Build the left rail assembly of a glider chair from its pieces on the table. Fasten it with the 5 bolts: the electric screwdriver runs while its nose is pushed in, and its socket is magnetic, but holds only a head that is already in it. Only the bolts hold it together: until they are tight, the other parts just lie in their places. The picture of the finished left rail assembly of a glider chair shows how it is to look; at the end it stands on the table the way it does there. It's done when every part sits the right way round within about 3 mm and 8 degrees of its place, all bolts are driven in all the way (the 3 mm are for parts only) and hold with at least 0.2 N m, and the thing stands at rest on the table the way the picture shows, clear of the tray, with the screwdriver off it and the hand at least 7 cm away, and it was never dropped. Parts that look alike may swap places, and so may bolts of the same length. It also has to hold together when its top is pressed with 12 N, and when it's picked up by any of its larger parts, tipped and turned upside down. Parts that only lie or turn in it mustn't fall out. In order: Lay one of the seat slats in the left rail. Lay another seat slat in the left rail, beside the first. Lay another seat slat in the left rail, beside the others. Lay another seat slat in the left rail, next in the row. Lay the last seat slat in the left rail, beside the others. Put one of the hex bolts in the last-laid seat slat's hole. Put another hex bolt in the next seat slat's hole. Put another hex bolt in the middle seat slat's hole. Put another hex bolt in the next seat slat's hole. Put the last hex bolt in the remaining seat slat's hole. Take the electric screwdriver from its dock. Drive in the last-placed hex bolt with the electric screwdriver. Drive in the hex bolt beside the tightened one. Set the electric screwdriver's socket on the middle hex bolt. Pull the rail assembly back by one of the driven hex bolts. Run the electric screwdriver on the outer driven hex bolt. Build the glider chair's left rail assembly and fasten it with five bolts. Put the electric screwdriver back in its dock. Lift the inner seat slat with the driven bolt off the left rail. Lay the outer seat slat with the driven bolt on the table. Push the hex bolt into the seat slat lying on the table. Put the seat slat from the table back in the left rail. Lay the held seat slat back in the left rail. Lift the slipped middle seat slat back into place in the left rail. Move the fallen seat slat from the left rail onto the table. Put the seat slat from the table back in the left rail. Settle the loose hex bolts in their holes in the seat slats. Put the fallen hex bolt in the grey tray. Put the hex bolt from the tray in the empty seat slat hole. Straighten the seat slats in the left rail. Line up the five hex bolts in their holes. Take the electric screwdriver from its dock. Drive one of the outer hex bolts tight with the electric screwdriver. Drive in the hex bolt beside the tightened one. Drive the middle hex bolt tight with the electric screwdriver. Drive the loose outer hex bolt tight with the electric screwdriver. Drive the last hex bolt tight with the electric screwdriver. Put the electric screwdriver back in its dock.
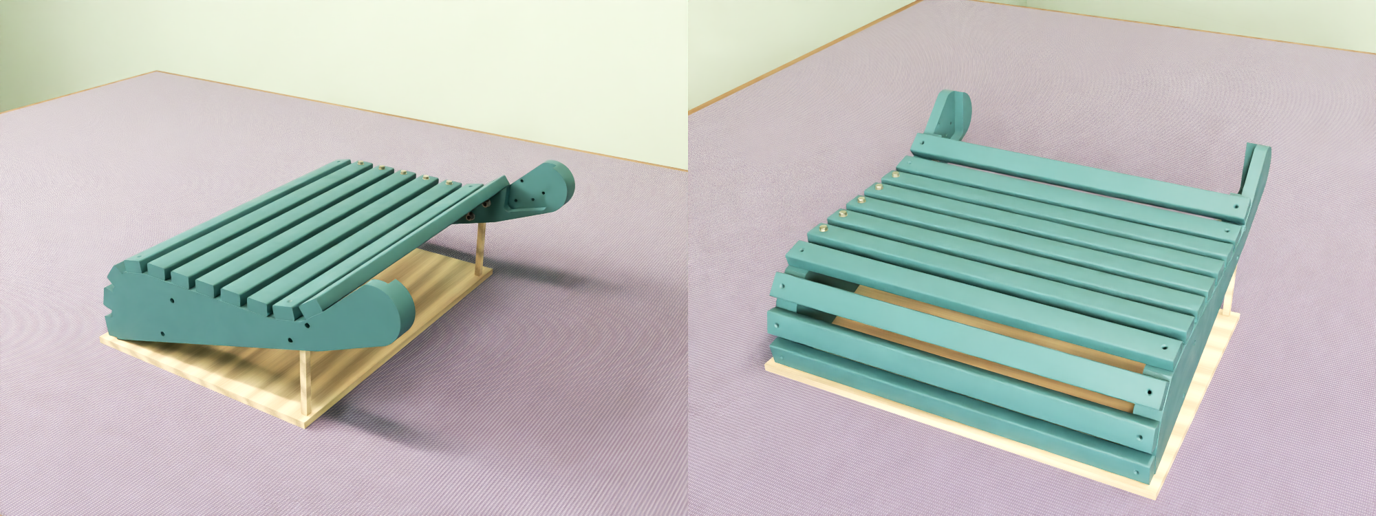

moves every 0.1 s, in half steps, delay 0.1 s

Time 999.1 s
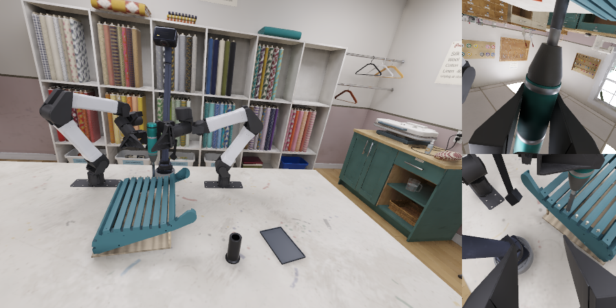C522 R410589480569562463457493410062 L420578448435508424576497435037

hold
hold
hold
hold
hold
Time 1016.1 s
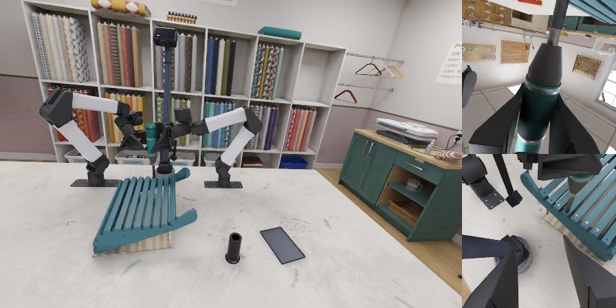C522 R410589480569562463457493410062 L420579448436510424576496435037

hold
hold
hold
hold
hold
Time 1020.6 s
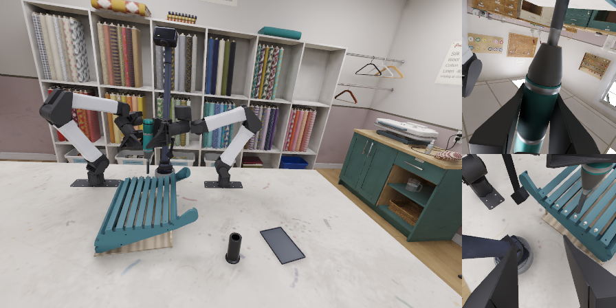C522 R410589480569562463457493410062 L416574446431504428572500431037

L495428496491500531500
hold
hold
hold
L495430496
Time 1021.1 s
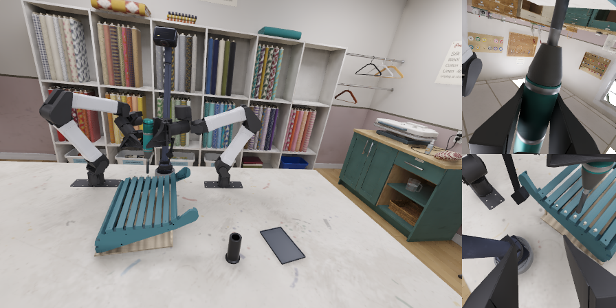C522 R410589480569562463457493410062 L416573446431503428572501431037

hold
hold
hold
hold
hold
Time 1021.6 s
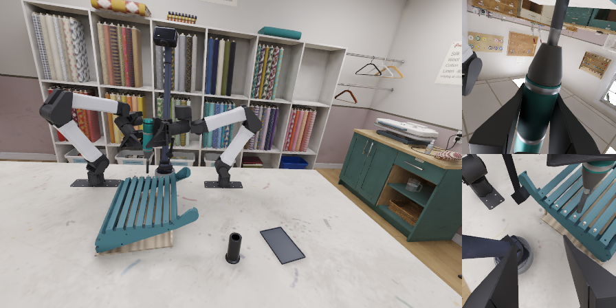C522 R410589480569562463457493410062 L416573446431503428572501431037

hold
hold
hold
hold
hold
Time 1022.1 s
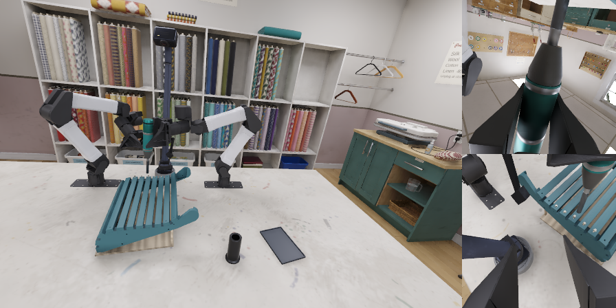C522 R410589480569562463457493410062 L416573446431503428572501431037

hold
hold
hold
hold
hold
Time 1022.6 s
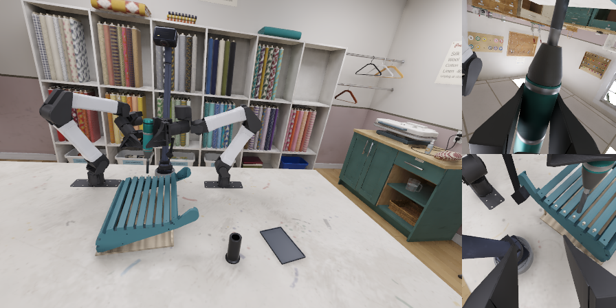C522 R410589480569562463457493410062 L416573446431503428572501431037

hold
hold
hold
hold
hold
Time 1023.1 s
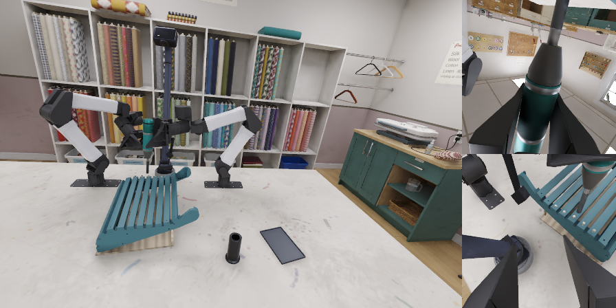C522 R410589480569562463457493410062 L416573446431503428572501431037

hold
hold
hold
hold
hold
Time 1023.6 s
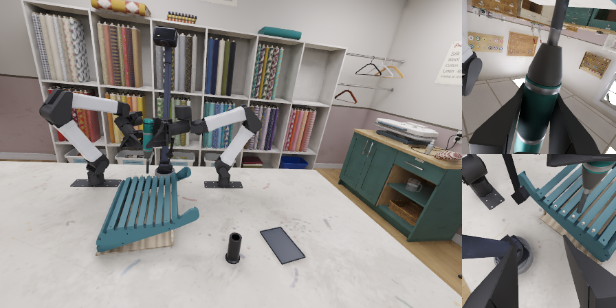C522 R410589480569562463457493410062 L416573446431503428572501431037

hold
hold
hold
hold
hold
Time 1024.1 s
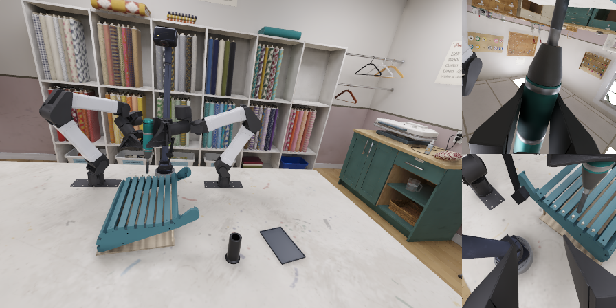C522 R410589480569562463457493410062 L416573446431503428572501431037

hold
hold
hold
hold
hold
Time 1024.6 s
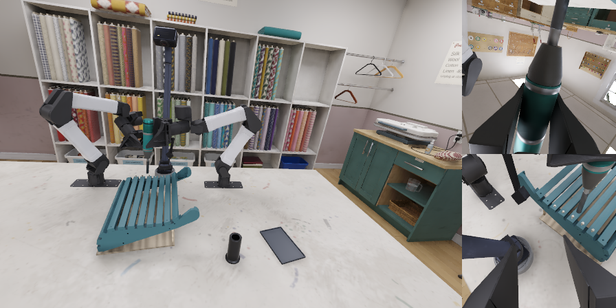C522 R410589480569562463457493410062 L416573446431503428572501431037

hold
hold
hold
hold
hold
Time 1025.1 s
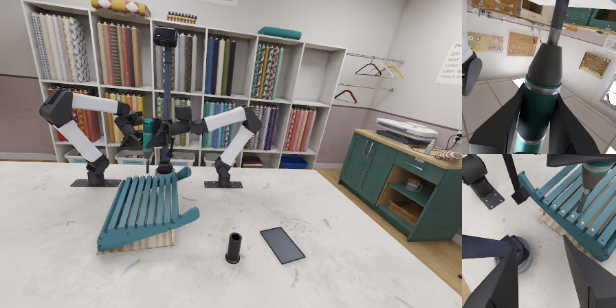C522 R410589480569562463457493410062 L416573446431503428572501431037

hold
L494430498
L494430507495496530500
L492428512496492528500
L492430514
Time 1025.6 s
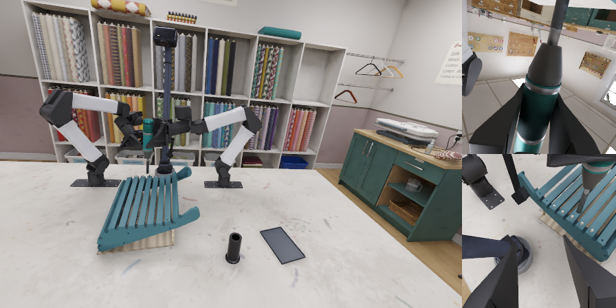C522 R410589480569562463457493410062 L416573446430503428572501430037

hold
L493430504
L495428494
L493426494495494530500
hold
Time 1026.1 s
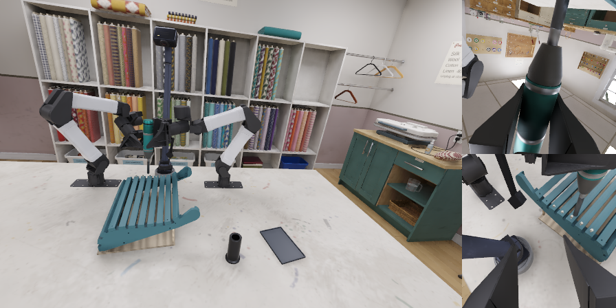C522 R410589480569562463457493410062 L416575449432504427573500432037

L491426495
hold
hold
hold
hold
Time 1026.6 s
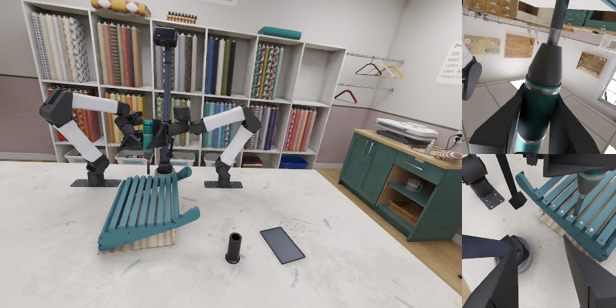C522 R410589480569562463457493410062 L416575448433505426574499432037

hold
hold
hold
hold
hold
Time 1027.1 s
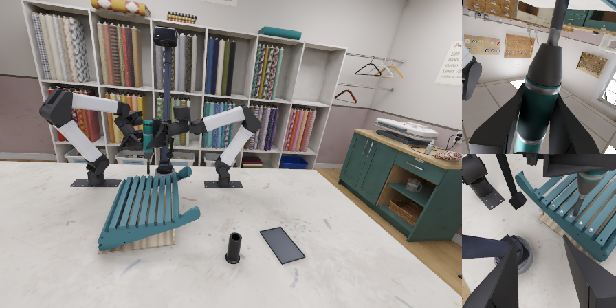C522 R410589480569562463457493410062 L416575448433505426574499432037

hold
hold
hold
hold
hold
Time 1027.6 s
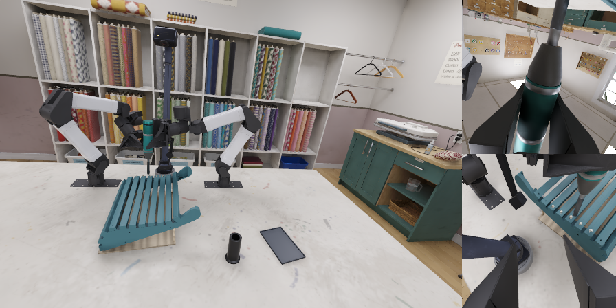C522 R410589480569562463457493410062 L416575448433505426574499432037

hold
hold
hold
hold
hold
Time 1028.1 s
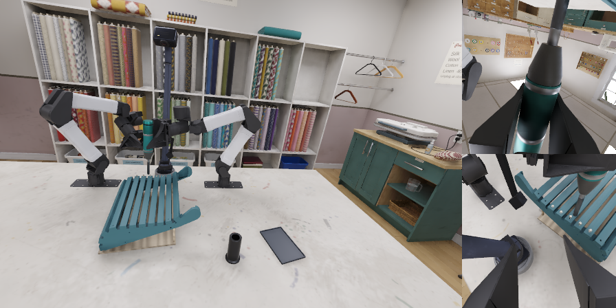C522 R410589480569562463457493410062 L416575448433505426574499432037

hold
hold
hold
hold
hold
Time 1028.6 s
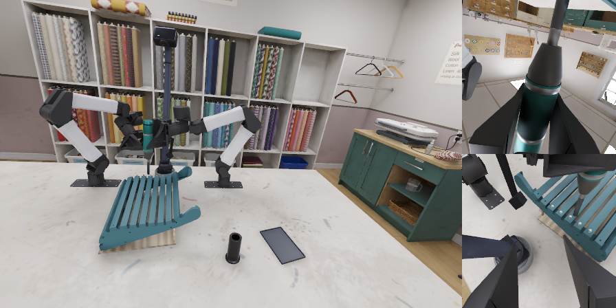C522 R410589480569562463457493410062 L416575448433505426574499432037

hold
hold
hold
hold
hold
